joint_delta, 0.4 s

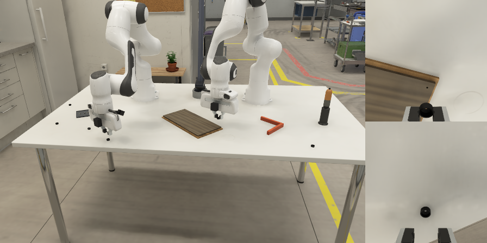R joints 6 33 -9 119 10 29 23, 643 -389 808, 0 0 -100, 54 84 0, 27. L joints 49 18 -18 143 16 20 -12, 471 133 832, 1 0 -100, 48 88 0, 15. Camera 1842 161 1439, -90 -14 -42, -14 99 -3

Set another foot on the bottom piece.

R493529507492506479495500 L473546533485532469475494
